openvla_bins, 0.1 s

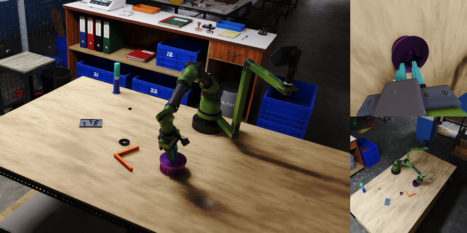R -9 165 1496, 13 73 67, 47 -64 61, 18. Camera 948, 10 -87 -47

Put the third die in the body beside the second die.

128 128 128 128 128 128 41
